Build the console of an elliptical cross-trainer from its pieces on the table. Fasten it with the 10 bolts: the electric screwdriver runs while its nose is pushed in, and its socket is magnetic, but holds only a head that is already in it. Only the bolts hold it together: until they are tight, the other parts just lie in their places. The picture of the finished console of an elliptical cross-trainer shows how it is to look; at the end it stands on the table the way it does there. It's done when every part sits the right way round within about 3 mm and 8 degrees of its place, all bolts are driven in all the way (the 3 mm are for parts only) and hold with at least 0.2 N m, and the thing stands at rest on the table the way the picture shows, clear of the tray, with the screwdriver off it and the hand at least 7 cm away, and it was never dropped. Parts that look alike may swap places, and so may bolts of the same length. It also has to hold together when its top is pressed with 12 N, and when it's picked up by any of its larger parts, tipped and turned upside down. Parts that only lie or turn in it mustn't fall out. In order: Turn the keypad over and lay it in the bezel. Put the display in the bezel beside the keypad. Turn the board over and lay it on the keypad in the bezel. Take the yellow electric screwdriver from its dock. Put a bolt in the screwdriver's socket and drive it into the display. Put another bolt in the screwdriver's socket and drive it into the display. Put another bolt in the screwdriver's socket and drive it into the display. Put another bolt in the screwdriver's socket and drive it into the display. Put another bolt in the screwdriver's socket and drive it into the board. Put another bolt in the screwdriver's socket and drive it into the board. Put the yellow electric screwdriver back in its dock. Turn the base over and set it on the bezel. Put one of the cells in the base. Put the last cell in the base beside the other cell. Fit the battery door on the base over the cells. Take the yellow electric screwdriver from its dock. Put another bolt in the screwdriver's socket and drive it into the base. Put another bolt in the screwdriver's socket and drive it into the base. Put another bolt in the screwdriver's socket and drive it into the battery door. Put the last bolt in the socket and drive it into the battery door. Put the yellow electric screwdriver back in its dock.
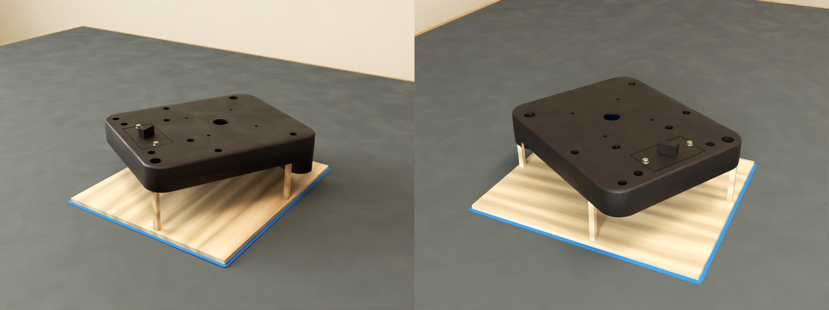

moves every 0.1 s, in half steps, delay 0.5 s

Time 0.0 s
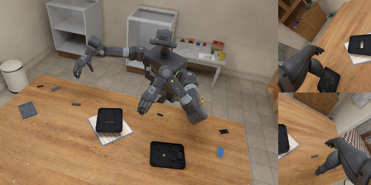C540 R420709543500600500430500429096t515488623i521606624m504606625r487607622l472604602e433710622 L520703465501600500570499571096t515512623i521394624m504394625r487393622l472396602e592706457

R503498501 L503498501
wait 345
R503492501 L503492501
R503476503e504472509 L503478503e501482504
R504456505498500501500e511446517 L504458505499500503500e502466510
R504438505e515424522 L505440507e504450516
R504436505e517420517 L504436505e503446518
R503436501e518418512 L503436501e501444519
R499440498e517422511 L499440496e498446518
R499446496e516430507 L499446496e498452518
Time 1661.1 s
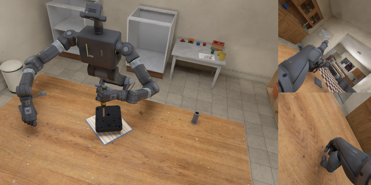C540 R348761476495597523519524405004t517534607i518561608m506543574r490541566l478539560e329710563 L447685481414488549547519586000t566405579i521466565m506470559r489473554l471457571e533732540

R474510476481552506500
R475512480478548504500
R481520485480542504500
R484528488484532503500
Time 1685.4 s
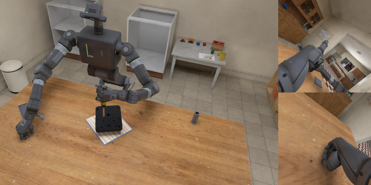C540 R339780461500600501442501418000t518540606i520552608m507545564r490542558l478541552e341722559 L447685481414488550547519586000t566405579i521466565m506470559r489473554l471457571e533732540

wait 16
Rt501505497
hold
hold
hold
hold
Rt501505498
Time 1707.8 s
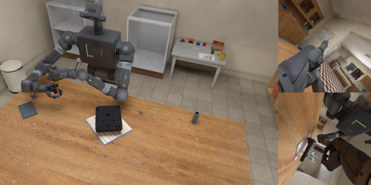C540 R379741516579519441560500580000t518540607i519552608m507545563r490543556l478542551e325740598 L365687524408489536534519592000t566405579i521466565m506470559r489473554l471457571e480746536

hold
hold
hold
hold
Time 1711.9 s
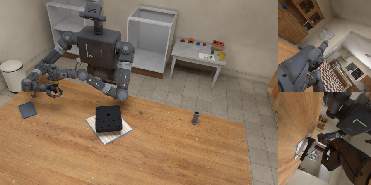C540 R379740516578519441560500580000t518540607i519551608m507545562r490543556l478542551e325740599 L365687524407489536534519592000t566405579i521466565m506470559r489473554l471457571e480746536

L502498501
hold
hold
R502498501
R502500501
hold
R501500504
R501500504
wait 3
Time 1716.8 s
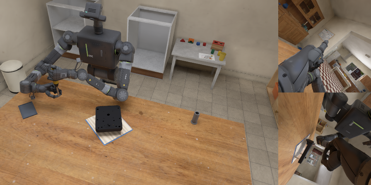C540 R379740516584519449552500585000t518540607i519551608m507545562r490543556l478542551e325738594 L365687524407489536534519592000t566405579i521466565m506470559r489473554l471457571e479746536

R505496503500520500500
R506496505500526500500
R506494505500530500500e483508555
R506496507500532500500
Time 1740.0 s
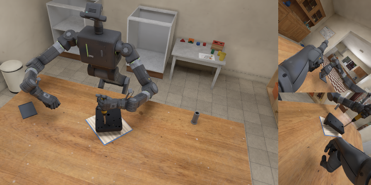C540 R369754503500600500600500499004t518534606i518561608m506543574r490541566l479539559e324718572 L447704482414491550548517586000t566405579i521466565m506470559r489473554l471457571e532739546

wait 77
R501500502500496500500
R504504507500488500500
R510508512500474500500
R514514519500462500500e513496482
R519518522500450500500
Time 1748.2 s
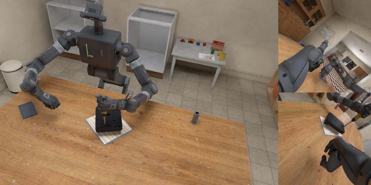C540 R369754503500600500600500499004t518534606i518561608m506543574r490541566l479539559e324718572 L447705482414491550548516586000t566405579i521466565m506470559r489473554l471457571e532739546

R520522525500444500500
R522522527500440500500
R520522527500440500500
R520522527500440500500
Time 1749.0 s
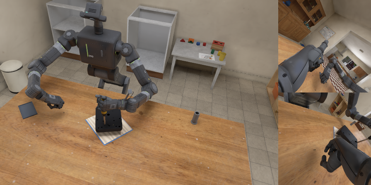C540 R375761509500600500586500550004t518534606i518561608m506543574r490541566l479539559e331719565 L447705482414491550548516586000t566405579i521466565m506470559r489473554l471457571e532739546

R513530517500462500500
R508534512500474500500e516496489
R505534509
R501526504
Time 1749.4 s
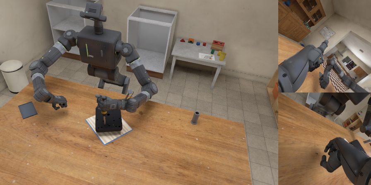C540 R379765514500600500561500579004t518534606i518561608m506543574r490541566l479539559e335716560 L447705482414491550548516586000t566405579i521466565m506470559r489473554l471457571e532739546

R499514504
hold
hold
hold
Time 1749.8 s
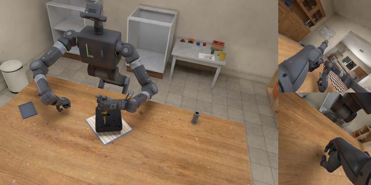C540 R381772516500600500544500590004t518534606i518561608m506543574r490541566l479539559e337714558 L447704482414491550548517586000t566405579i521466565m506470559r489473554l471457571e532739546

hold
hold
hold
hold
hold
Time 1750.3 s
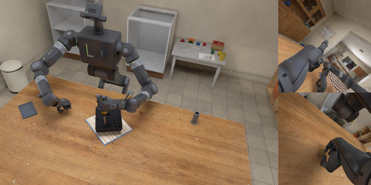C540 R381774516500600500544500590004t518534606i518561608m506543574r490541566l479539559e338715558 L447705482414491550548517586000t566405579i521466565m506470559r489473554l471457571e532739546

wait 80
R497500503500502500500
R495504504500506500500
R493508504500510500500
R493508504500510500500
R495508506499510498500
R495510506499510498500
R495510506500510500500
R493510506500508500500
R495510506500506500500
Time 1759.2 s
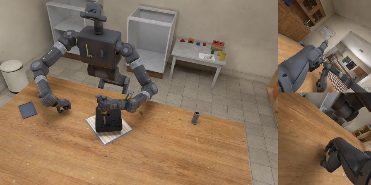C540 R380775516500600500548500588004t518534606i518561608m506543574r490541566l479539559e337716559 L447705482414491550548516586000t566405579i521466565m506470559r489473554l471457571e532739546

R497512505
R501510502
R501512502
R499510502
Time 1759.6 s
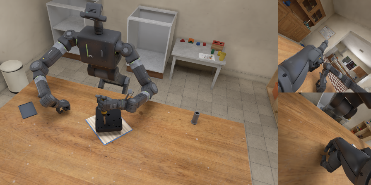C540 R380777517500600500554500584004t518534606i518561608m506543574r490541566l479539559e336717561 L447705482414491550548517586000t566405579i521466565m506470559r489473554l471457571e532739546

R499512502
R499510502
hold
R499496502i500499500
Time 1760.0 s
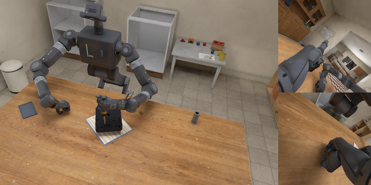C540 R379779517500600500555500583004t518534606i518561608m506543574r490541566l479539559e336718561 L447705482414491550548516586000t566405579i521466565m506470559r489473554l471457571e532739546

Ri500500501
hold
hold
R499498502
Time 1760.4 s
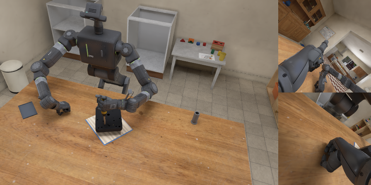C540 R380781517500600500555500583003t518534606i518560607m506543574r490541566l479539559e336719561 L447704482414491550548517586000t566405579i521466565m506470559r489473554l471457571e532739546

hold
hold
hold
hold
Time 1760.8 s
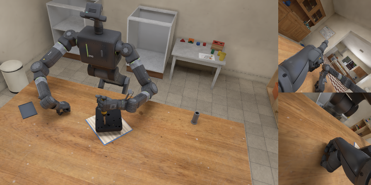C540 R379781517500600500555500583003t518534606i518561608m506543574r490541566l479539559e336719561 L447705482414491550548517586000t566405579i521466565m506470559r489473554l471457571e532739546

hold
Ri499499499
R499500502
Ri500499500
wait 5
Ri500501500e509526510
hold
hold
R498498501498500501500
Ri499500501
hold
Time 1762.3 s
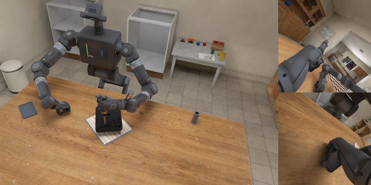C540 R379781517500600500555500583003t518534606i518560608m506543574r490541566l479539559e336720562 L447705482414491550548516586000t566405579i521466565m506470559r489473554l471457571e532739546

hold
R501500502
hold
hold
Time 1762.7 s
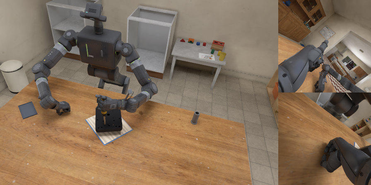C540 R379781517500600500556500583003t518534606i518561608m506543574r490541566l479539559e337722563 L447705482414491550548517586000t566405579i521466565m506470559r489473554l471457571e532739546

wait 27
Rt500502500i500497500
Rt500504500i501495500
hold
Rt500503500i501495500
Ri500495500
Ri500495500
Rt500502500
Rt500503500
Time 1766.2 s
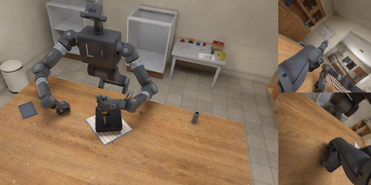C540 R380781517500600500555500583000t518536606i519558608m506543574r490541566l479539559e337722562 L447705482414491550548517586000t566405579i521466565m506470559r489473554l471457571e532739546

Rt500504500
Rt500500499i500498499
Rt500502498i501496498m500501498r500500498l500500498
R496498501i501495497m501500497r500500497
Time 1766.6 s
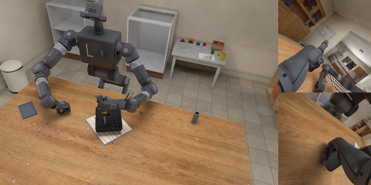C540 R380781517500600500555500583000t518539606i519553608m506543574r490541566l479539559e337722562 L447705482414491550548517586000t566405579i521466565m506470559r489473554l471457571e532739546

R497496503t500504498i501495497m500500497l501500497
R497494503t501504498i501494497m500500497r500500497
R499492504m500500497r500500497l501501497
R499492502m500500497r500500497
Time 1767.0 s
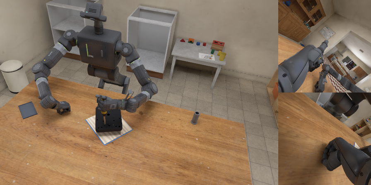C540 R380781517500600500556500583000t518540606i519553608m506543574r490541566l479539559e337722562 L447705482414491550548517586000t566405579i521466565m506470559r489473554l471457571e532739546

Ri501495497m500500497r500500497l500500498
Rt500505497m500500497r500500497l500500498
Rm500500497l500500498
Rm500500497r500501498l500501498
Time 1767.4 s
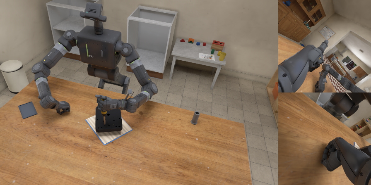C540 R379781517500600500555500583000t518540606i519552608m506543570r490540562l479539556e337722563 L447705482414491550548516586000t566405579i521466565m506470559r489473554l471457571e532739546

Rm500501498
Rr499501499l500501499
Rm500501499r499501499l500501499
Rm500501499
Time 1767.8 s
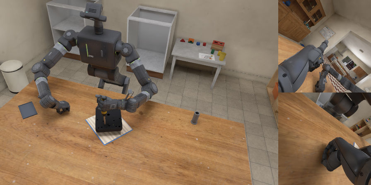C540 R379780517500600500556500583000t518540606i519552608m506543566r491540559l479540553e337722563 L447705482414491550548517586000t566405579i521466565m506470559r489473554l471457571e532739546

Rr500501499
Rr500501499
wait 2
Rr500501500
Rt501507496i502493495m500500501l500500501
Rt502513492i503488491r500500501
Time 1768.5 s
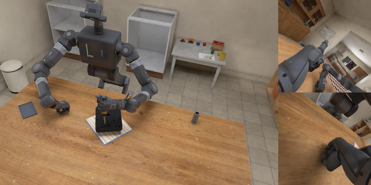C540 R379780517500600500556500583000t518540606i519552608m506545563r490543556l478541551e337722563 L447705482414491550548517586000t566405579i521466565m506470559r489473554l471457571e532739546

R499496502t502516490i502485489 L499494502
R499490502 L499484502
R499482502r500500499 L497472503
R499472502m500500499l500500499 L495456506499500498500
R498464501498500499500 L486446508503498495500
R494458502493500492500 L461442517510496491500
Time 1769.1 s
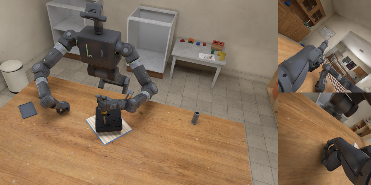C540 R379780517500600500556500583000t517540606i520552608m506545563r490543557l478542551e337722563 L447705482414491550548516586000t566405579i521466565m506470559r489473554l471457571e532739546

R493460506489502482500 L434448525517494487500
R490466509482502474500 L410460534524492483500
R488472510478502469500 L399472538526488482500e523424458
R486472510476502467500 L399480538523486485500
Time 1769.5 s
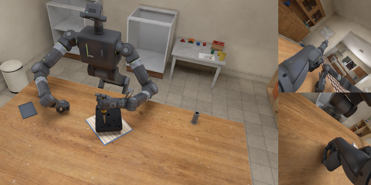C540 R379777517500600500556500583000t517540606i519552608m506545563r490543556l478542551e335720563 L446699482414491550548516586000t566405579i521466565m506470559r489473554l471457571e533736544

R487472512476502467500t504516490 L406482536517486487500
R489474512477502469500 L414480533514488490500
R490476509479502471500 L420480532508490491500
R490476507479502471500 L418480532507490494500e436508458
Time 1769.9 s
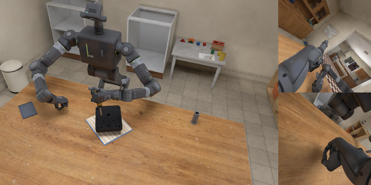C540 R378770518512599491556501583000t517540606i519552608m506545563r490543556l478542551e328720569 L433691486411492545545501589000t566405579i521466565m506470559r489473554l471457571e537726537

R488476510476502467500 L408478533505490494500
R486476510475502464500e471508558 L400476535503488497500
R488474510472502462500 L392474538498490501500
R490472509472504462500 L392476538495492504500
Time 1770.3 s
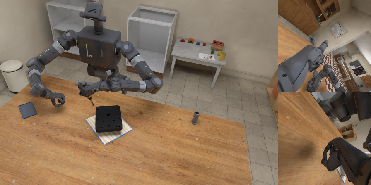C540 R377765519532592475558502582000t517540606i519552608m506545563r490543556l478542551e321722579 L415688493408494538538488592000t566405579i521466565m506470559r489473554l471457571e535712528

R490472509473504464500 L394478537490496507500
R490472509473502464500 L395480539488500508500e379528498
R492472507472502462500 L395480539484506511500
R492476507472502462500 L398478536482510511500
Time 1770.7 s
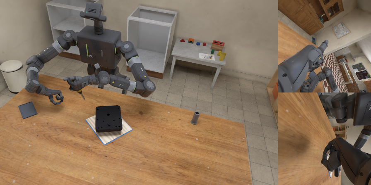C540 R375760520550577461559502580000t517540606i519552608m506545563r490543556l478542551e316724590 L397684499405495532532485593000t565405579i521466565m506470559r489473554l471457571e514722521

R493476506475502464500t504516489 L397478534481514512500e410488497
R497476503476502467500e514530527 L399478531480518510500
R506476498479502471500e525540516 L402476528479522508500
R514480492483502478500e534546503 L413482523479522506500
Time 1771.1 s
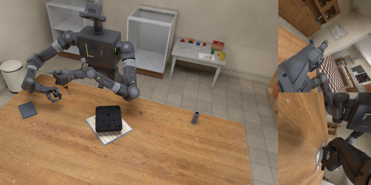C540 R374754520566555448561502579000t517540606i519552608m506545563r490543556l478542551e314727600 L376680506405492531532492594000t565405579i521466565m506470559r489473554l471457571e490729520

R525486485 L436502516483518505500
R532490480497500497500e525524480 L460522512488512501500
R530492483 L483532505
R523494487 L497526503
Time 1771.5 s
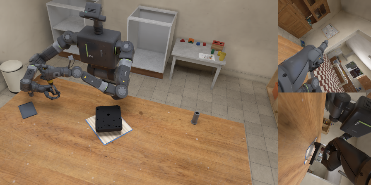C540 R372748521574528439563500578000t517540606i519552608m506545563r490543556l478542551e316732605 L355676513410489542542507591000t565405579i521466565m506470559r489473554l471457571e474723519

R511496495 L502514501
L503504503
hold
hold
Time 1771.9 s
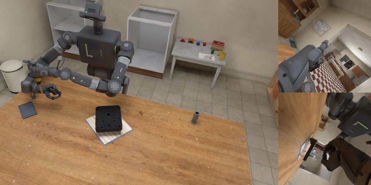C540 R377746517576519438563500577000t518540606i519552608m506545563r490543556l478542551e322738603 L343678517416491553551517584000t565405579i521466565m506470559r489473554l471457571e468717517

hold
hold
hold
hold
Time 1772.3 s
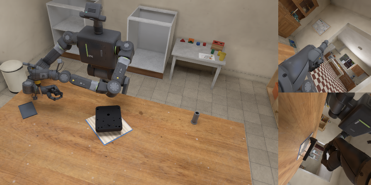C540 R378745516576519438563500577000t518540606i519552608m506545563r490543556l478542551e322738602 L343681517416491553551517584000t565405579i521466565m506470559r489473554l471457571e468718517

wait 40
Rt504517489
hold
hold
hold
hold
hold
hold
